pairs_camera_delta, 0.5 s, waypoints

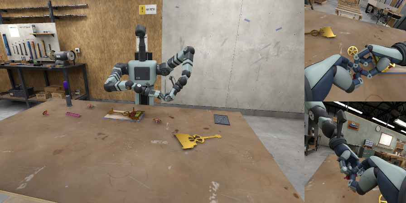R 84 -23 1246, 69 54 48, 63 -12 -77, 0, tips 14 29 90, 16 44 92, 6 37 56, -9 35 50. L 83 -17 1251, -81 44 39, -2 -68 74, 0, tips 15 -29 91, 16 -44 92, 5 -37 55, -8 -35 48. Base. Camera 526, 0 -94 -34

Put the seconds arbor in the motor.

R: position x=+0 y=+0 z=+0 thumb thumb_x=+0 thumb_y=+3 thumb_z=-1 index index_x=+1 index_y=-4 index_z=-2 middle middle_x=+0 middle_y=+0 middle_z=+0 ring ring_x=+0 ring_y=+0 ring_z=+0 | L: position x=+0 y=+0 z=+0 grip=+9 thumb thumb_x=-1 thumb_y=+6 thumb_z=+0 index index_x=-1 index_y=-9 index_z=+0 middle middle_x=+0 middle_y=+0 middle_z=+4 ring ring_x=+0 ring_y=+1 ring_z=+4 | base forward=+0 left=+0 turn_left=+0.0
